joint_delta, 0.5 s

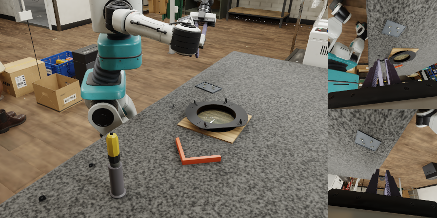R joints 84 50 -94 134 -118 44 -149, 391 -8 937, 30 64 -71, -88 47 6, 21. L joints 107 38 -116 95 -31 60 98, 413 36 973, -30 -64 -71, 91 -42 -1, 28. Torso joints 344. Base. Camera 94 -1341 1400, 10 86 -49, 99 -11 0

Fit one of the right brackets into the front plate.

R500501500500500500500498 L497498500502498494500497 B500500500
